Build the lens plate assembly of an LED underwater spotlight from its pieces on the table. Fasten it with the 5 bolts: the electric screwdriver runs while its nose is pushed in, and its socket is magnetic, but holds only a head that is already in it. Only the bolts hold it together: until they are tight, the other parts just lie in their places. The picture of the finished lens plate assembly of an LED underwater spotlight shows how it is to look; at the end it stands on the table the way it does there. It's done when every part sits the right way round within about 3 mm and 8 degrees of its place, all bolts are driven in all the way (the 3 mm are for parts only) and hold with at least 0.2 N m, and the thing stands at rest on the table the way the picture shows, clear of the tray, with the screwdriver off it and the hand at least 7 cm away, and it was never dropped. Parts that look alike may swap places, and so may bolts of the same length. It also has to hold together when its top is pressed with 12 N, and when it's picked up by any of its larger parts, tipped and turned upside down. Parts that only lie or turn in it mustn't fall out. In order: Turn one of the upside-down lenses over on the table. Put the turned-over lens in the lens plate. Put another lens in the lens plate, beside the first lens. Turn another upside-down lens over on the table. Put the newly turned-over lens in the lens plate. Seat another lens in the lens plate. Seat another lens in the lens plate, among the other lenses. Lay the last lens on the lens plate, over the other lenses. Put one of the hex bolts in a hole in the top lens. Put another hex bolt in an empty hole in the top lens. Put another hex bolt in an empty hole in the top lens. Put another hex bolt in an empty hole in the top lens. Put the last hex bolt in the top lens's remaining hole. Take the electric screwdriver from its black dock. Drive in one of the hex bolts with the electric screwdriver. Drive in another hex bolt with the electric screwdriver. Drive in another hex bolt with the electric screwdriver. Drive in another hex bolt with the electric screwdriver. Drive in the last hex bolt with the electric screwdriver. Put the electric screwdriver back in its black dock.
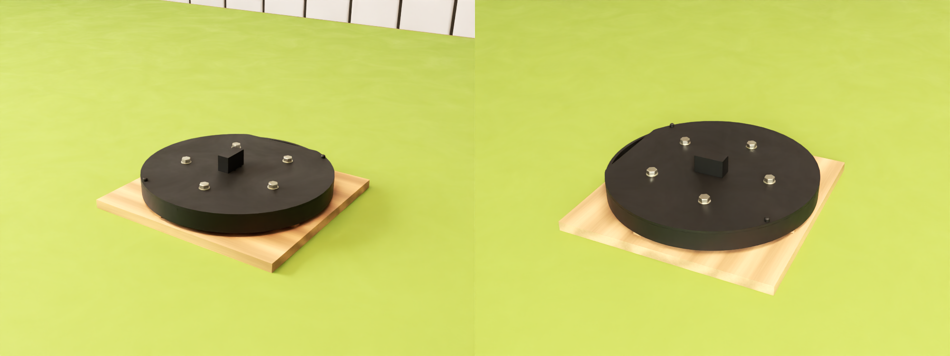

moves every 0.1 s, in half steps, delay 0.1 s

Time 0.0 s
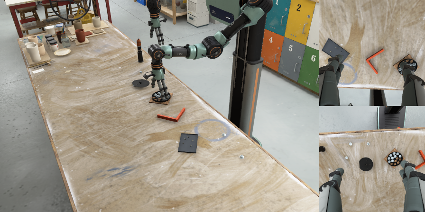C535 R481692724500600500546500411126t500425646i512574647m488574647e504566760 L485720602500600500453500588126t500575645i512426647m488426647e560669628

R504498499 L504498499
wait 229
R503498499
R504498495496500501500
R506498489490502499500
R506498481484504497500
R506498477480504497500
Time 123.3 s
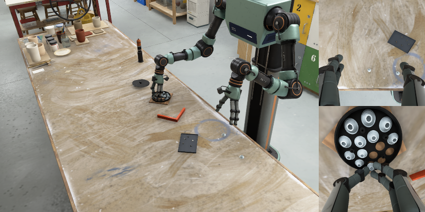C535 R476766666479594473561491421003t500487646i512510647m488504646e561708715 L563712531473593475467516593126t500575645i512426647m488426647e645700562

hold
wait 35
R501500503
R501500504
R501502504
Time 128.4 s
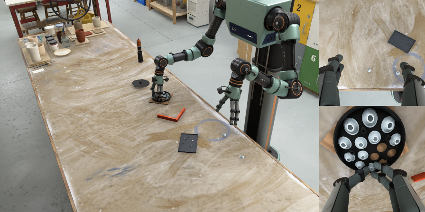C535 R476768666479594473561491421003t500487645i512511648m488504647e560708715 L563712531473593475467516593126t500575645i512426647m488426647e645700562

Rt500496500i500503500m500504500
Rt500495500i500505500m500505500
Rt500494500i500507499m500511499
Rt500493501m500510500
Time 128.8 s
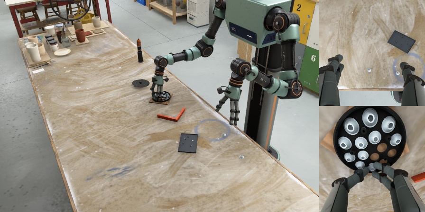C535 R476768666479594473561491421008t500485645i512512647m488507647e560708715 L563712531473593475467516593126t500575645i512426647m488426647e645700562

Rt500493501m500507500
Rt500494501i500500501m500502500
Rt500495501i500498500
Ri500498500
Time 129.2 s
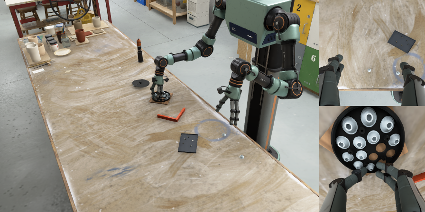C535 R476768666479594473561491421020t500480645i512518646m488516646e560708715 L563712531473593475467516593126t500575645i512426647m488426647e645700562

Rt500496501
hold
hold
Rt500497501
hold
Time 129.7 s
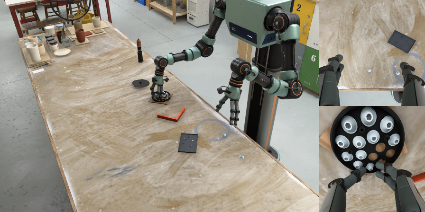C535 R476768666479594473561491421021t500478646i512516647m488516646e560708715 L563712531473593475467516593126t500575645i512426647m488426647e645700562

Rt500498501
Rt500499501
hold
Rt500502500
Rt500503499i500498500m500499500
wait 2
Rt500501500m500499500
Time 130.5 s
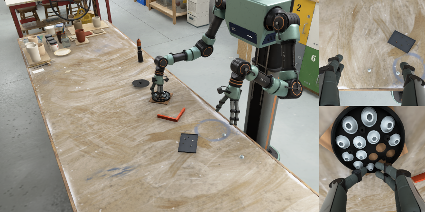C535 R476768667479594473561491421017t500481645i512515647m488515646e560708715 L563712531473593475467516593126t500575645i512426647m488426647e645700562

hold
Rt500501500
Rt500501500i500501500m500501500
Rm500502500
Ri500502500
R500496500
R502492501m500501501
R502488501
R501488503503500499500
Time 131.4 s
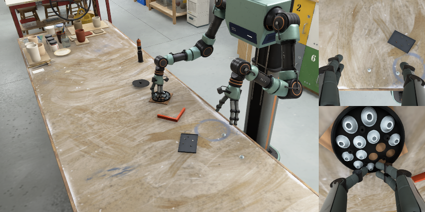C535 R476768666479594473561491421017t500482645i512516647m488516646e560708715 L563712531473593475467516593126t500575645i512426647m488426647e645700562

R500488500506498496500i500499500
R497488497508498488500m500499500
R497490495515498482500
R497492495518498477500
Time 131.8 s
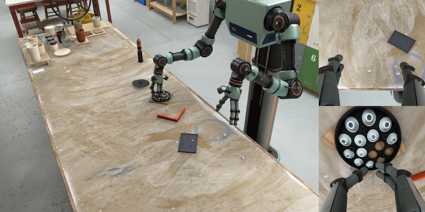C535 R476766666483596476561491421017t500482645i512516647m488516647e558707713 L563712531473593475467516593126t500575645i512426647m488426647e645700562

R499492496521496475500
R499490497518498477500
R499492497515498482500
R500494500510498489500
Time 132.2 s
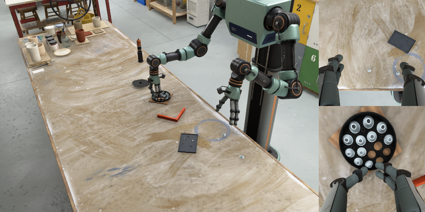C535 R475765665499599489561492421016t500482645i512516647m488516647e548702704 L563712531473593475467516593126t500575645i512426647m488426647e645700562

hold
hold
R502498501
hold
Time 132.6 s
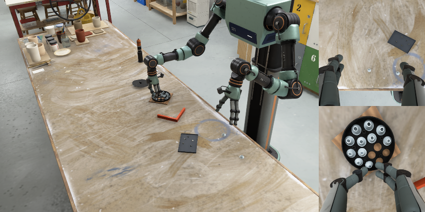C535 R475764665505600494561492422016t500482645i512516647m488516647e545699701 L563712531473593475467516593126t500575645i512426647m488426647e645700562

hold
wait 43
R502498501501494498500
R507498498501472492500
R513496494503450486500
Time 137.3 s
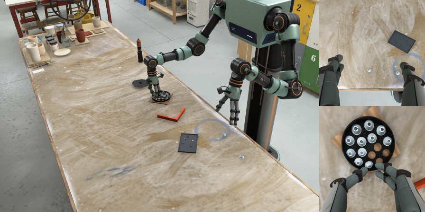C535 R475764665506600494564492424016t500482645i512516647m488516647e545699701 L563712531473593475467516593126t500575645i512426647m488426647e645700562

R515496492505442485500
R515498494507448485500
R509504497505470491500
R504508499
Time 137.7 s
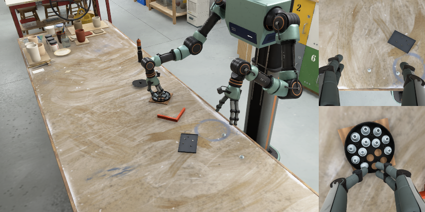C535 R478764664517598502586486452016t500482645i512516647m488516647e540694696 L563712531473593475467516593126t500575645i512426647m488426647e645700562

R503508503
hold
R503500505
R503500505
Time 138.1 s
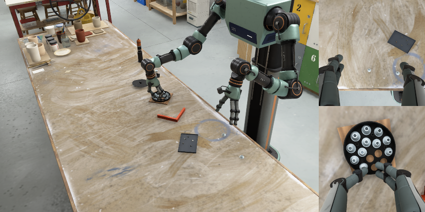C535 R478766664518598502587486453016t500482645i512516647m488516647e539693694 L563712531473593475467516593126t500575645i512426647m488426647e645700562

R503500505
R503500503
R503500505
R503500505t500501501
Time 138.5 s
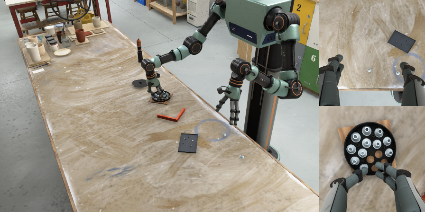C535 R478766664517598502587486453016t500482645i512516647m488516647e540693695 L563712531473593475467516593126t500575645i512426647m488426647e645700562

R500500506
R499502504t500500501
R499502502
R501502498
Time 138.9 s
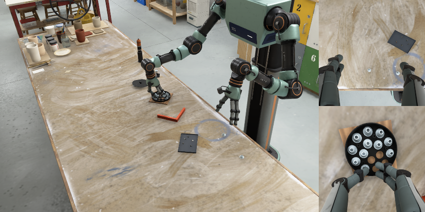C535 R478766665517598503587486453013t500485645i512516647m488516647e539693695 L563712531473593475467516593126t500575645i512426647m488426647e645700562

R502502494t500497501
R504502493
R508502496
R508502501t500497501
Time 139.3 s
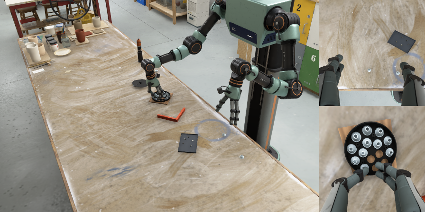C535 R478766664517598503587486452014t500484645i512516647m488516647e539693694 L563712531473593475467516593126t500575645i512426647m488426647e645700562

R508502503t500497501
R506502506
R504504508
R501504509
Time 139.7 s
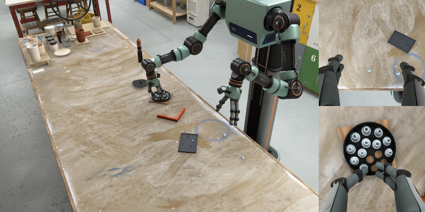C535 R479766664517599502587486453016t500483646i512516647m488516647e540694695 L563712531473593475467516593126t500575645i512426647m488426647e645700562

R500502506
R497502503
R496502499498500499500t500499500
R499500497
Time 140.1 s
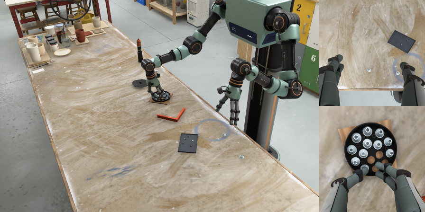C535 R478766665517598503587486453015t500483645i512516647m488516647e539693695 L563712531473593475467516593126t500575645i512426647m488426647e645700562

R501500496t500498501
R504500495
R507500498
R508502501
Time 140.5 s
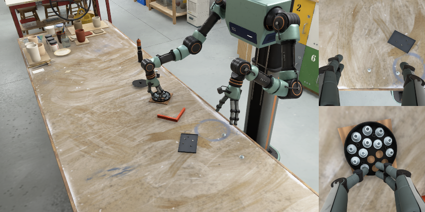C535 R478766664517598502587486453015t500483645i512516647m488516647e539693695 L563712531473593475467516593126t500575645i512426647m488426647e645700562

R507502504t500498501
R506500506
R504494506
R498490506500500500500
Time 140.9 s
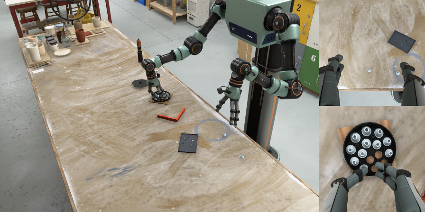C535 R479766665517599502587486453016t500482646i512516647m488516647e540694695 L563712531473593475467516593126t500575645i512426647m488426647e645700562

R492486506496500505500
R487486506492500512500t500501499
R487492508491500514500
R486496510493498515500
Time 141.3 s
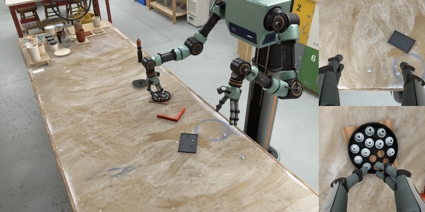C535 R477764665512599499588489453017t500482646i512516647m488516647e542696698 L563712531473593475467516593126t500575645i512426647m488426647e645700562

Rt500501500
R497500503497500503500
R500498500
hold
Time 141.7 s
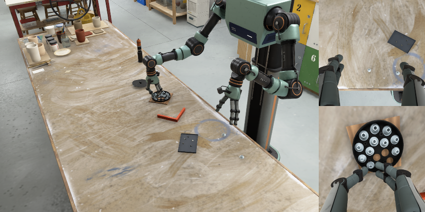C535 R475764666507600496588492454015t500483646i512516647m488516647e543698700 L563712531473593475467516593126t500575645i512426647m488426647e645700562

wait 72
Rt500497500i500503500m500503500
R502496501500506500500t500493500i500507500m500507500
R502490501500514500500
R502482501502528501500
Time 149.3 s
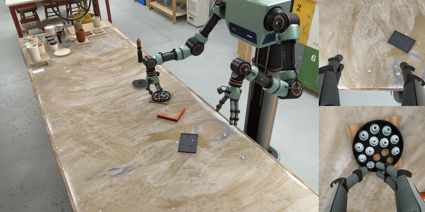C535 R475764666507600496588492453020t500480646i512518647m488518647e543698700 L563712531473593475467516593126t500575645i512426647m488426647e645700562

R503476503502542501500
R503474511501554503500
R503474522501562503500
R504478537500568500500
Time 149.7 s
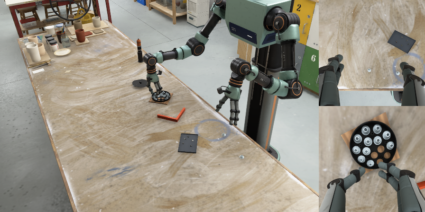C535 R475760667505600495572493431029t500476646i512523647m488523647e545699702 L563712531473593475467516593126t500575645i512426647m488426647e645700562

R504484552500570500500
R503490566502570501500
R502494575502568501500
R504498582502568501500
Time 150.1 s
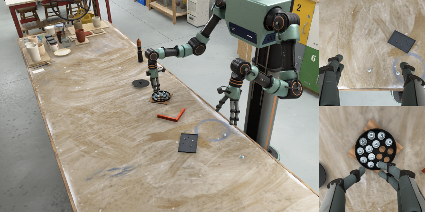C535 R475757676502600494531494405029t500476646i512523647m488523647e548702711 L563712531473593475467516593126t500575645i512426647m488426647e645700562

R504498583502568501500
R504498583503568499500
R504498582501568498500
R504500582501570498500
